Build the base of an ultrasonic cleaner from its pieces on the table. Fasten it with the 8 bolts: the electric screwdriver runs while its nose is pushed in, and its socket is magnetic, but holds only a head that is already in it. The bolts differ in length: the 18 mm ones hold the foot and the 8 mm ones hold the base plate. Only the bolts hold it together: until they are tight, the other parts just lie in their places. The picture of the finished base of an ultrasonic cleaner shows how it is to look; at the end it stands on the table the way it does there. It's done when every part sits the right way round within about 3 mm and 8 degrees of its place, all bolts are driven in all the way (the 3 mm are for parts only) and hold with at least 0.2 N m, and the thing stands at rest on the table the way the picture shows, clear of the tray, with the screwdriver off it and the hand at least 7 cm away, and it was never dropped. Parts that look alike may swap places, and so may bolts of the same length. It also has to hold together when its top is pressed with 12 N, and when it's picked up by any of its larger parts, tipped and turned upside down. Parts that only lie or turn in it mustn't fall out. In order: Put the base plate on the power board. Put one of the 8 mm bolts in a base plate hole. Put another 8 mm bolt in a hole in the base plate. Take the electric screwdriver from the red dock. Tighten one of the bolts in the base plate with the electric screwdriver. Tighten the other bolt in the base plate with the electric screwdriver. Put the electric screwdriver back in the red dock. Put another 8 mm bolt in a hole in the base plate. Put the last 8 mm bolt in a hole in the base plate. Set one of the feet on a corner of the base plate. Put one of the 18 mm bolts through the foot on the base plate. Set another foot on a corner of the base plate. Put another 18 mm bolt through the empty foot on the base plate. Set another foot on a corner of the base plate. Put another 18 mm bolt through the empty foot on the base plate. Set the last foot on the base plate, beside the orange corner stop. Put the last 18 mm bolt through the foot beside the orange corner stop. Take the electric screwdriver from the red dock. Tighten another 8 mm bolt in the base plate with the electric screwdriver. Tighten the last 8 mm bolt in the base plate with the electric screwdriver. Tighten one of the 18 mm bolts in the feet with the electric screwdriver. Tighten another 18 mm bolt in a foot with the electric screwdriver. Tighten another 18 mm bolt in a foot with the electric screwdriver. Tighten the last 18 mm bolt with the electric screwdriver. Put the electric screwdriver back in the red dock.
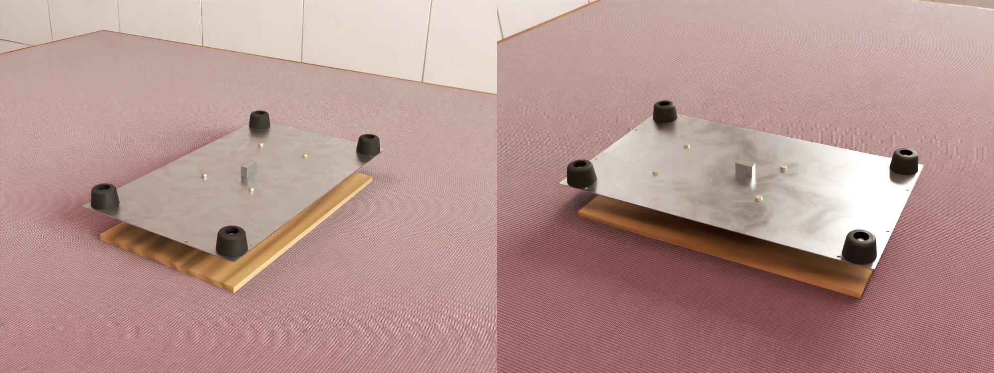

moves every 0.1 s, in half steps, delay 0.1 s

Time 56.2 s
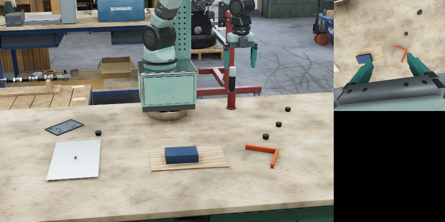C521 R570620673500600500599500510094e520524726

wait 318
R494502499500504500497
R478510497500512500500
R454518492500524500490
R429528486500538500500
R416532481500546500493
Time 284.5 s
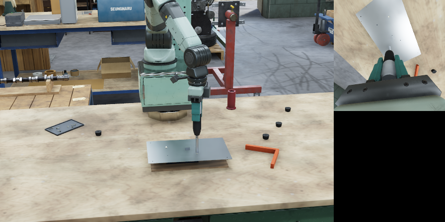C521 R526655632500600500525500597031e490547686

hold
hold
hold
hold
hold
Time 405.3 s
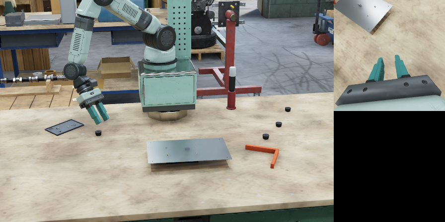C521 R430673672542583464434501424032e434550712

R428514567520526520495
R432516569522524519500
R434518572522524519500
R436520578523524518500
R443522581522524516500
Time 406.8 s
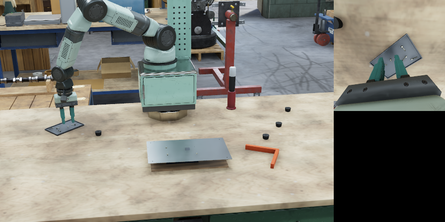C521 R387694717500600500406500467030e427564707

hold
hold
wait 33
R500504500500500500480
R498516501
R497524502
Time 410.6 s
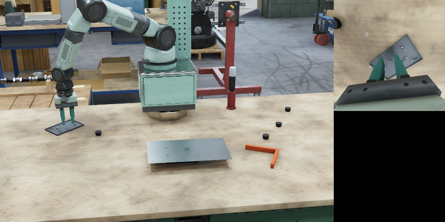C521 R387695717500600500406500467030e426565707

R497518500
R500510500
hold
hold
hold
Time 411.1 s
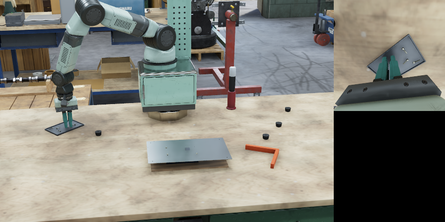C521 R387698717500600500406500467010e424567708

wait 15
R499504498
R499508498
R500508500
R501508502
R500508500
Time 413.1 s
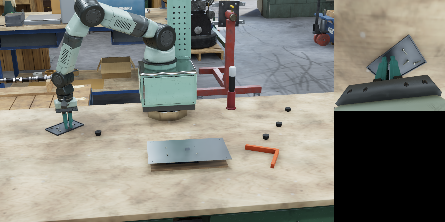C521 R387700717500600500406500467010e423569708

R500506500
R500504500
hold
hold
hold
R500502500
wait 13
R500500500
R500498500
R501498502
R501500502500498500500
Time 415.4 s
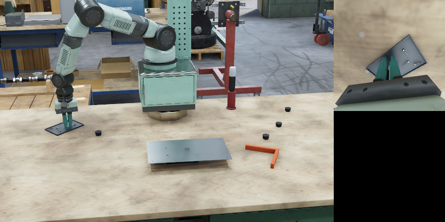C521 R387700717500600500406500467010e423569708

R501500502
R500500500500500500497
R500500500500500500500
hold
R500500500500500500497
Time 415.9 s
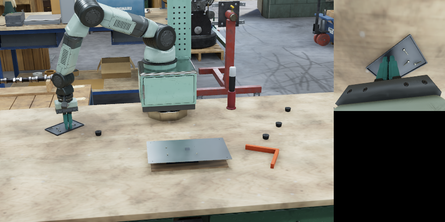C521 R387700718500600500406500466007e423569708

hold
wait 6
Re498498507
hold
hold
hold
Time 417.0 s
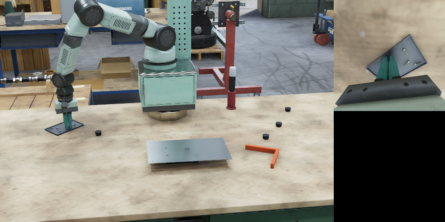C521 R387700717500600500406500466006e423569709

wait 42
R500498500
R502482499
R506462498499496498500
R524450482495478496500
R548448464491458494500
R561454454487446492500
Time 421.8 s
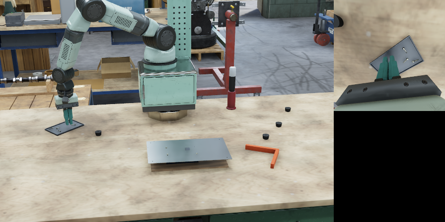C521 R391692715502600498410501456006e428559710

R563462450486444491500
R559468448489444488500
R555472446490442487500
R549474443492442486500
R545476441491442484500
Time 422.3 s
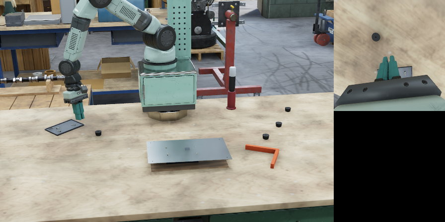C521 R407682700515598491446500416006e434551711

R541478441494444485500
R542480443495444484500
R544484449498444484500
R543484455500444483500
R547484457501444482500
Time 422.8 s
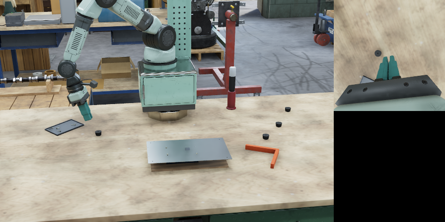C521 R418677686531595498493500400006e438551706

R554484459502442483500
R555486461504442485500
R554488462506444485500
R555490463509444486500
R556492465509444486500
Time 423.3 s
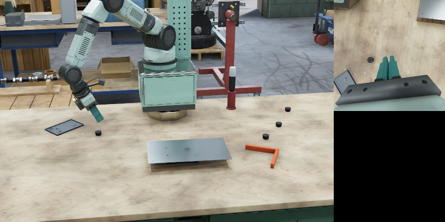C521 R434673674540588524551500414006e446557694

R559492468510444487500
R558490471512444489500
R561492471513442490500
R563494470514442492500
R564498472515442494500
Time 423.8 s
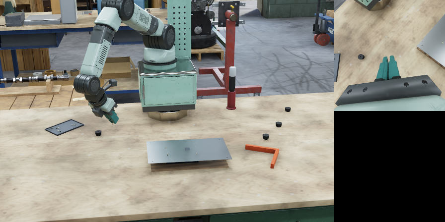C521 R450670665528580553588500453006e459563682

R564498472515444494500
R563500477516444498500
R566502478514442499500
R564504479516444501500
R564506479517444502500
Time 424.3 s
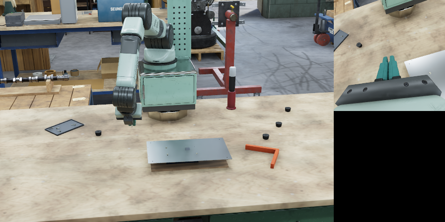C521 R468670659496570571600500506006e479571672

R571506481515444504500
R578504487516442505500
R580506493515444506500
R586510495512444509500
R594510495511444512500
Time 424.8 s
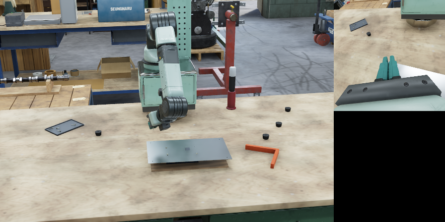C521 R489672655455558567583499556006e505579670

R597506492511444512500
R590510483511444512500
R581514471510444513500
R573516465506444515500
R569518463504444515500
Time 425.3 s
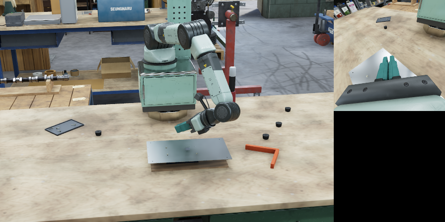C521 R513675650419545538542499591006e533591676

R556526465502450513500
R547532469503458510500
R526534481502476506500
R507530492500492503500
R499518498
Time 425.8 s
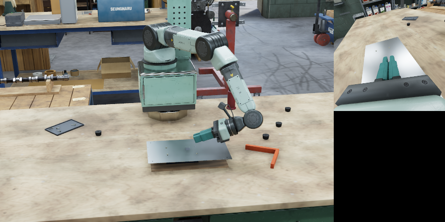C521 R525682643407536508508499600006e544601681

hold
R500502500
hold
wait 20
R498500501
R496502511
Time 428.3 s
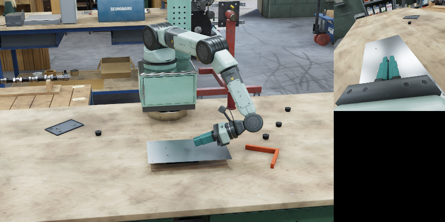C521 R525684643407536508508499600006e544604681

R492506523
R494506525
R494504519
R496504508
R500506503
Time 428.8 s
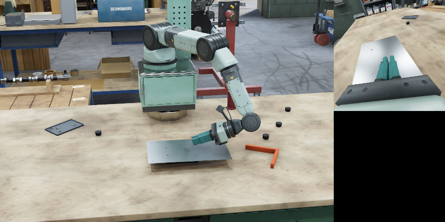C521 R523686648407536507508499600006e544601682

R500504500
hold
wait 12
R500502500
R500504500
R500506500
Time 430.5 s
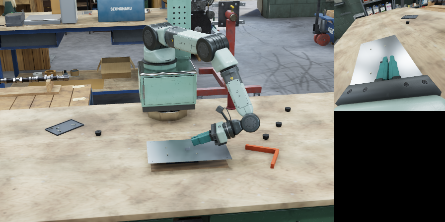C521 R523686648407536508508499600006e544602681

R500506500
R500506500
hold
R498504501
hold
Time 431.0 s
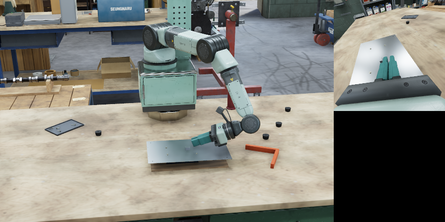C521 R523687648407535508508500600006e545602681

R500502500
hold
hold
hold
hold
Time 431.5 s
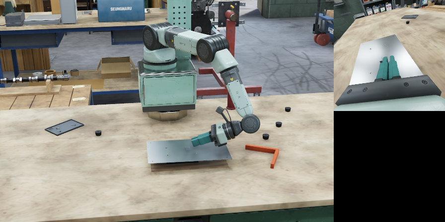C521 R523687648407536508508499600006e545602681

hold
hold
hold
hold
hold
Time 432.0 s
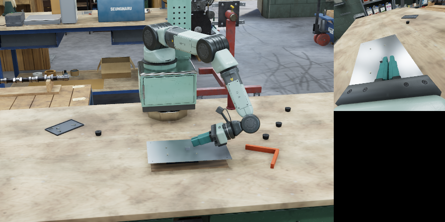C521 R523687648407536508508499600006e545602681

hold
hold
Re527498520
hold
R501502502
hold
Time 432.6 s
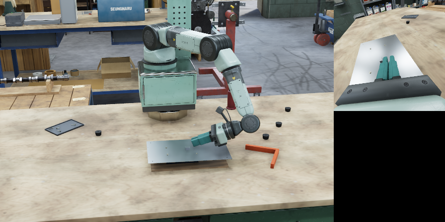C521 R523687648407536508508499600006e548602684

hold
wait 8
R501502502
hold
hold
hold
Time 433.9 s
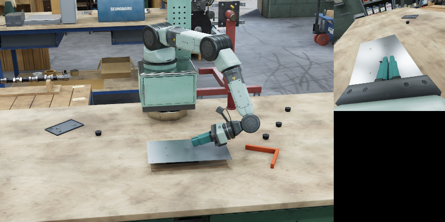C521 R523687648407536507508499600006e548602684

hold
hold
hold
hold
hold
hold
Re508500507
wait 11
R499502498
hold
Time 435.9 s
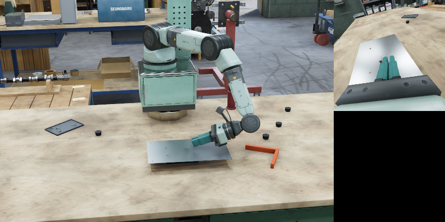C521 R523687648407536508508499600006e549602685

R497502500
R497502500
hold
R497502500
hold
R497502500
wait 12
R497500500500500500518
hold
hold
